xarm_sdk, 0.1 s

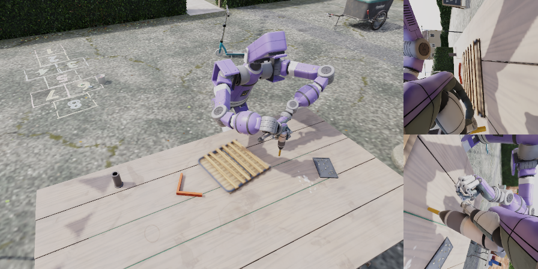R 623 -94 192, 53 58 -62, -81 57 -16, 0, tips 70 93 79, 21 48 93, 5 42 78, -13 44 53. L 494 -62 85, 72 -31 -62, 38 92 -1, 0, tips 18 -41 106, 19 -53 107, 6 -44 68, -10 -42 61. Base. Camera 1320 -912 1063, -70 31 -64, 42 91 -1
right.set_servo_cartesian([623.0, -94.4, 192.3, -165.1, 50.0, -113.7])
right.set_gripper_position(0)
right.move_thumb(69.7, 93.2, 79.2)
right.move_index(21.4, 47.7, 92.6)
right.move_middle(4.7, 41.7, 77.6)
right.move_ring(-13.0, 44.5, 53.2)
left.set_servo_cartesian([494.5, -62.1, 84.9, -179.1, 51.4, 158.1])
left.set_gripper_position(0)
left.move_thumb(17.8, -40.8, 105.7)
left.move_index(19.0, -53.5, 107.3)
left.move_middle(6.5, -43.5, 68.0)
left.move_ring(-9.9, -41.7, 60.5)
base.move(0.0, 0.0, 0.0)

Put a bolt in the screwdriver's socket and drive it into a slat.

right.set_servo_cartesian([622.5, -94.6, 193.2, -165.4, 49.7, -113.9])
right.move_thumb(64.6, 95.4, 80.7)
right.move_index(21.5, 45.3, 86.6)
right.move_middle(4.8, 42.4, 71.3)
right.move_ring(-12.2, 45.5, 50.4)
left.set_servo_cartesian([515.4, -66.9, 68.3, -179.0, 57.2, 143.2])
left.move_thumb(17.9, -41.5, 105.0)
left.move_index(19.0, -52.6, 106.7)
left.move_middle(6.5, -43.6, 68.2)
left.move_ring(-9.9, -41.7, 60.6)
